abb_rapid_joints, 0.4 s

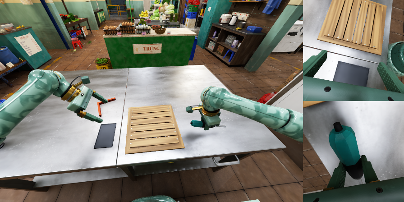R joints 63 58 -65 117 108 -127 10, 429 -317 94, 0 -21 -98, 100 -2 1, 32. L joints 60 50 -43 102 127 -101 -15, 498 193 193, 1 -59 -81, -100 -3 1, 110. Torso joints 283. Base. Head -6 45. Camera 170 -8 561, 70 -7 -71, -10 -100 0
T_ROB_R: MoveAbsJ [62.8,58.0,-65.2,116.9,107.5,-126.6,9.5], vmax, fine, tool0;
T_ROB_R: g_MoveTo 32.0;
T_ROB_L: MoveAbsJ [60.4,49.7,-43.1,102.0,126.8,-101.3,-15.4], vmax, fine, tool0;
T_ROB_L: g_MoveTo 109.9;
Set_torso [283.4];
Set_base [0.0,0.0,0.0];
Set_head [-5.7,45.0];

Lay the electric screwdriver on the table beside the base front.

T_ROB_R: MoveAbsJ [64.3,49.6,-77.7,109.4,101.5,-139.3,20.8], vmax, fine, tool0;
T_ROB_R: g_MoveTo 21.9;
T_ROB_L: MoveAbsJ [60.3,49.8,-43.1,102.1,126.8,-101.2,-15.4], vmax, fine, tool0;
Set_base [0.0,-0.1,0.0];
